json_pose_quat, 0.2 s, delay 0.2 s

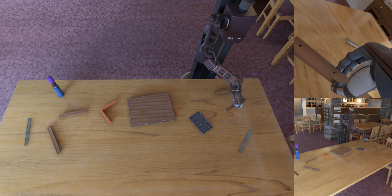R 558 -23 72, 0 0 -100, 88 48 0, 17, tips 13 23 104, 20 52 106, 6 53 105, -8 35 51, -18 34 46. Base. Camera 1177 -683 1180, -52 3 -85, 2 100 2
{"arm": {"position": [0.558, -0.023, 0.072], "rotation": [0.000, 0.509, 0.861, 0.002], "gripper": 0.017, "thumb": [0.013, 0.023, 0.104], "index": [0.020, 0.052, 0.106], "middle": [0.006, 0.053, 0.105], "ring": [-0.008, 0.035, 0.051], "little": [-0.018, 0.034, 0.046]}, "base": [0.000, 0.000, 0.000]}

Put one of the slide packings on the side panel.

{"arm": {"position": [0.558, -0.022, 0.072], "gripper": 0.002, "thumb": [0.013, 0.029, 0.103], "index": [0.019, 0.049, 0.105], "middle": [0.005, 0.051, 0.105], "little": [-0.017, 0.034, 0.046]}, "base": [0.000, -0.005, 0.000]}
